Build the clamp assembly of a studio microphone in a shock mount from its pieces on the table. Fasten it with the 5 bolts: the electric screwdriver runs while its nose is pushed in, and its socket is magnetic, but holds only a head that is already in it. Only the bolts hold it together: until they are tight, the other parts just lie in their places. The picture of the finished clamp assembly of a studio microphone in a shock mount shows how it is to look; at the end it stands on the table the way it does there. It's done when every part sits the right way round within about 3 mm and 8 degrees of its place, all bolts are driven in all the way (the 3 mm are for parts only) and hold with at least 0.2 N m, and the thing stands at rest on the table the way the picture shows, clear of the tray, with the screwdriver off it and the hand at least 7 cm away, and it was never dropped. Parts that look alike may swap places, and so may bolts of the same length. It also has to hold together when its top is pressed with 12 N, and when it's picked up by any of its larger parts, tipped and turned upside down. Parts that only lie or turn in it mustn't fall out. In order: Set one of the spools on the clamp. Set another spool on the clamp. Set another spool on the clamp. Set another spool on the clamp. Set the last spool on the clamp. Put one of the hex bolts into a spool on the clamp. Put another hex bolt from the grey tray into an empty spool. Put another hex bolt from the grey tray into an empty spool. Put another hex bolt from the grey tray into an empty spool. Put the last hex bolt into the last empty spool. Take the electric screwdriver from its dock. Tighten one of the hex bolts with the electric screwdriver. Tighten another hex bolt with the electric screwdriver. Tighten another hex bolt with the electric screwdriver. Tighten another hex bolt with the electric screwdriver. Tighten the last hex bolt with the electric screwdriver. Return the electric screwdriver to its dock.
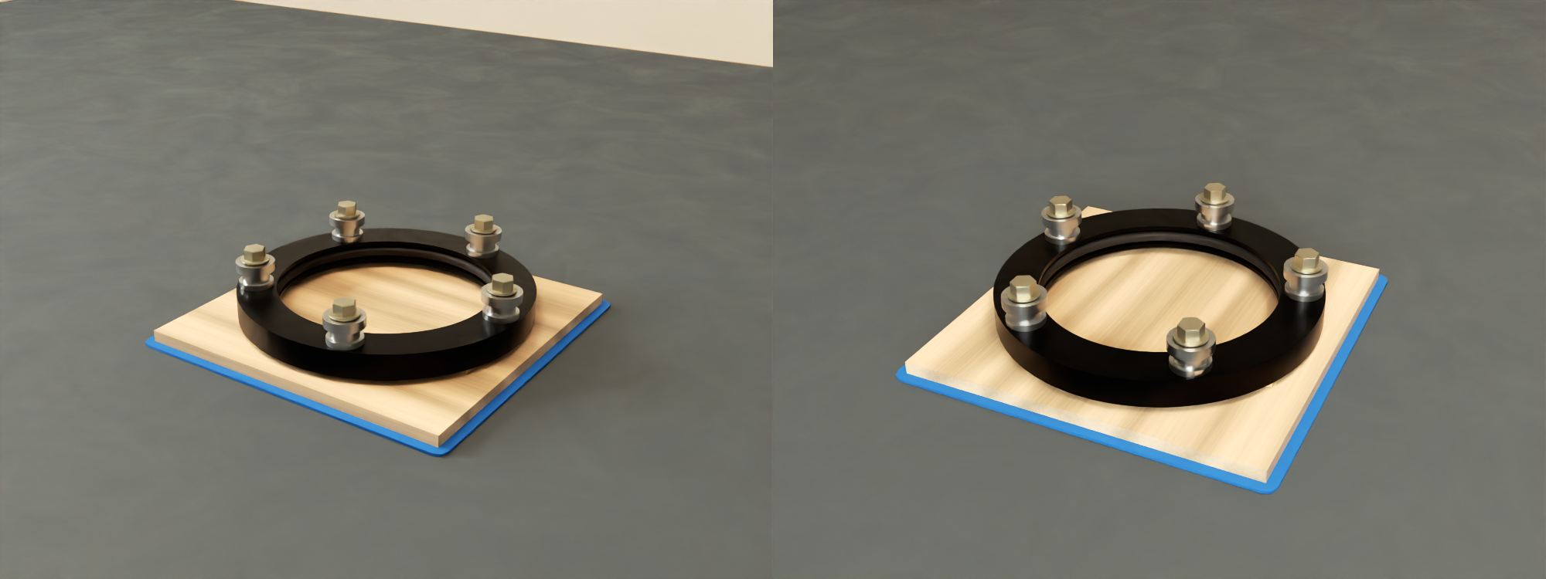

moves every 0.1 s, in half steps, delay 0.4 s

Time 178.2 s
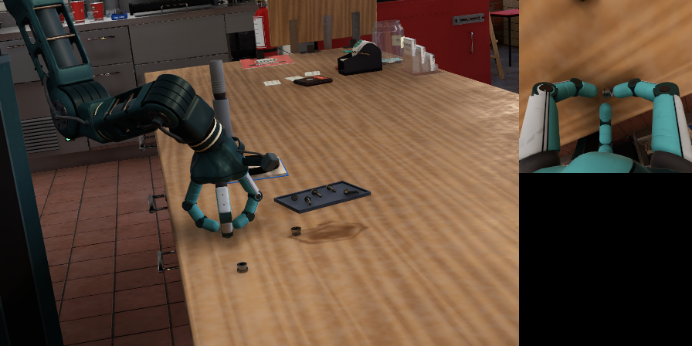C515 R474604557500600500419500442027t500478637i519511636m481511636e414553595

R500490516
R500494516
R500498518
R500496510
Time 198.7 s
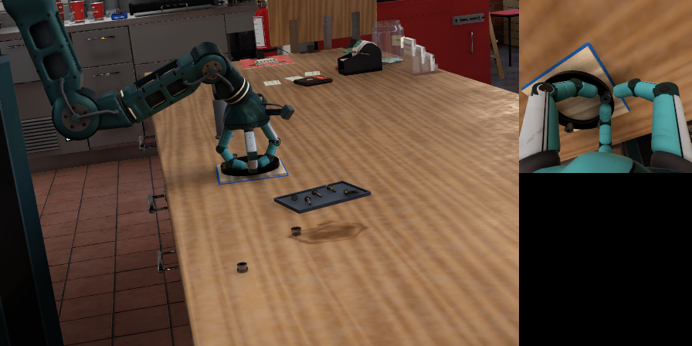C515 R484601639500600500419500442027t500478636i519511636m481511636e406559622

R519482409500496500500
R520488398500496500500
R519490394499496502500
R522490396498496500500
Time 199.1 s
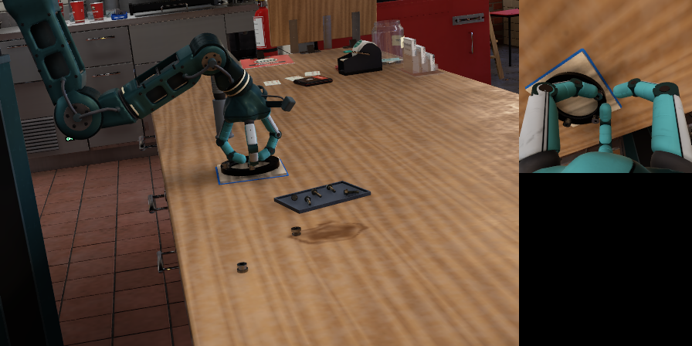C515 R485596633500600500419500442027t500478636i519511636m480511637e407559621

R520494396500496500500
R518498397
R520500396500496500500
R520502396
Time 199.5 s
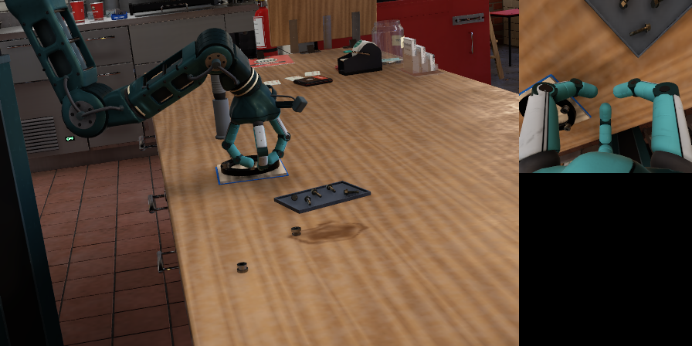C515 R490593611500600500420500439027t500478636i519511636m481511637e414557615

R520506396498496500500
R520510398
R518512399498498500500
R519512401500496498500
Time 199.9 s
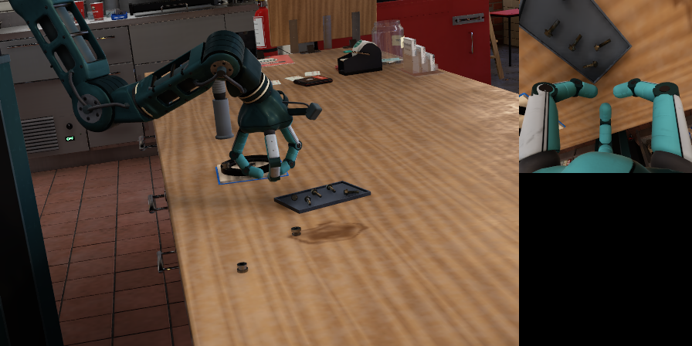C515 R494593588500600501422501437027t500478636i519511636m481511637e422553606

R520510405500496498500
R517512420
R511518452
R503520481
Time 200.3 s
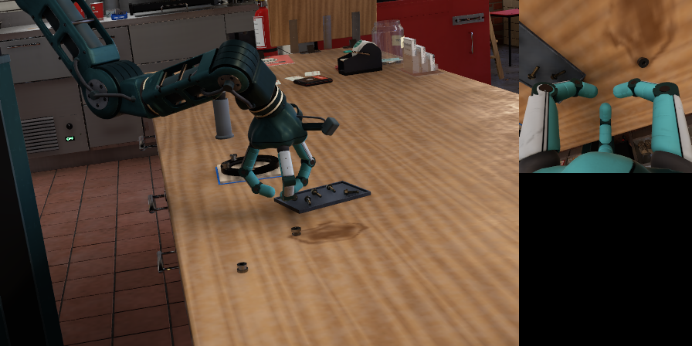C515 R499595565500600500424500435027t500478636i519511636m481511637e431546593

hold
R500502500
hold
hold
